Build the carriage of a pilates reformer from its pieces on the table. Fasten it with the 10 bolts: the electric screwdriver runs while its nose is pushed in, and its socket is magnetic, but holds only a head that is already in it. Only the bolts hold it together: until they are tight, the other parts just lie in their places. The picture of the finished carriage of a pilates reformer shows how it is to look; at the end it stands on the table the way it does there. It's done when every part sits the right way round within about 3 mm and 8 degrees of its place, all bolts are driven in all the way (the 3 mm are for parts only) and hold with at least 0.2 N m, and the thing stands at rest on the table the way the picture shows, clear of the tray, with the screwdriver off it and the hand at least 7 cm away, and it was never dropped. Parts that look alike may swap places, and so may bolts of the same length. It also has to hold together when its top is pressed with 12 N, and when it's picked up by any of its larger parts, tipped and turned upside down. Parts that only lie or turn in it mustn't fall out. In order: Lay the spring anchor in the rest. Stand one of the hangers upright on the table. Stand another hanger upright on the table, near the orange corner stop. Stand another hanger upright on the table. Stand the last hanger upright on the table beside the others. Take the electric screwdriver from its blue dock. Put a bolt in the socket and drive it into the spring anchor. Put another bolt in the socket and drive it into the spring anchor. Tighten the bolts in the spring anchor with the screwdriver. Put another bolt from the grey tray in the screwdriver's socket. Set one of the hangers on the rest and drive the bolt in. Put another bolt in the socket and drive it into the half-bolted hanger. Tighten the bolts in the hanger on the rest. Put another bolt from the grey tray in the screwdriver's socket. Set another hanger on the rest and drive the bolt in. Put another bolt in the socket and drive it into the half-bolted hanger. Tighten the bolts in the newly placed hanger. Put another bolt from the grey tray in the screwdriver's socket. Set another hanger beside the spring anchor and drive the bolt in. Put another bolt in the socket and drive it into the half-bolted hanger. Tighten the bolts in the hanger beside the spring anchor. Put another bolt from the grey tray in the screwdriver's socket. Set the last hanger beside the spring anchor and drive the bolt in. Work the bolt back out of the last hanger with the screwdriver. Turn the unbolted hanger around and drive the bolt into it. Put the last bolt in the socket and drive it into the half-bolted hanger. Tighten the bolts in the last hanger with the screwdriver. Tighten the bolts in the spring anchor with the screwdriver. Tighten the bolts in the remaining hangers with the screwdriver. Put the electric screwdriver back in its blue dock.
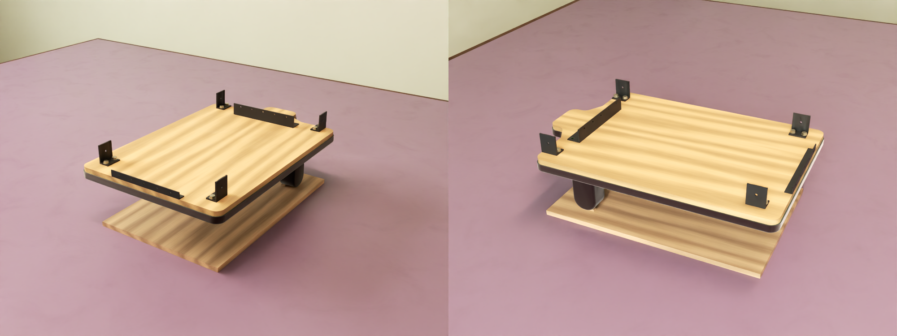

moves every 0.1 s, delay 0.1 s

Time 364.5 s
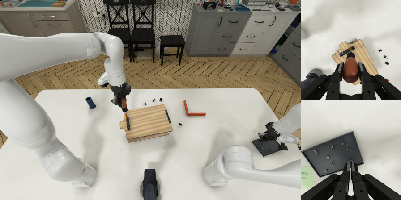C550 R668696331501600501400501506002e677594256 L465641361500600499532501595034e429530300

L500497499501497500500
L500498500500498500500
hold
hold
hold
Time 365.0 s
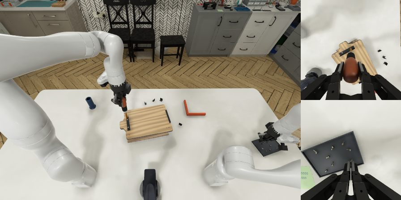C550 R668696331501600501400501506002e677594256 L465640361499600500530500595034e428530299

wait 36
L501499496
L502499490
L503499484
L503500482
L504500481
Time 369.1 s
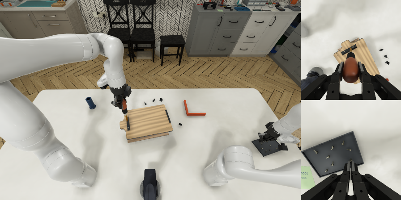C550 R668696331501600501400501506002e677594256 L466640356499600500530500595034e427529297

L504499481
L503499483499500500500
L504500486
L503502490
L501502495
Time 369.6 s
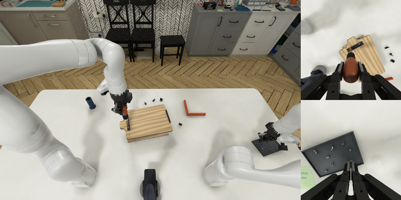C550 R668696331501600501400501506002e677595256 L468641347499600499530501595034e423529292

hold
L500500500
L500501501
hold
hold
L499501500
